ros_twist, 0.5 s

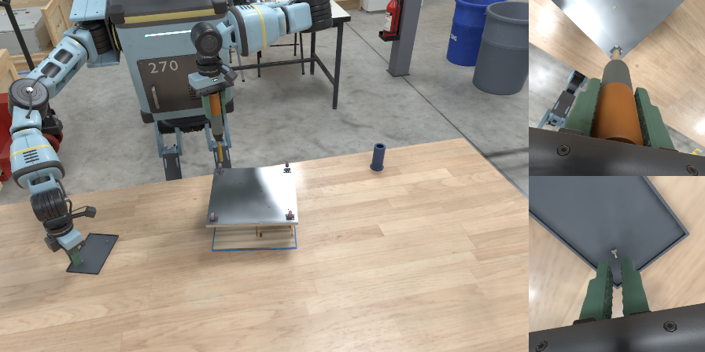R 572 -360 29, 0 -1 -100, 75 66 -1, 11. L 394 89 340, 0 0 -100, 37 -93 0, 34. Base. Camera 1445 56 927, -77 12 -62, 18 98 -4

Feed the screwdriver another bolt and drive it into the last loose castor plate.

right_twist: {linear: {x: 0.001, y: 0.000, z: -0.007}, angular: {x: 0.00, y: 0.00, z: 0.00}}
right_gripper: {position: 0.021}
left_twist: {linear: {x: 0.000, y: 0.000, z: 0.000}, angular: {x: 0.00, y: 0.00, z: 0.00}}
left_gripper: {position: 0.001}
cmd_vel: {linear: {x: 0.000, y: 0.000}, angular: {z: 0.000}}
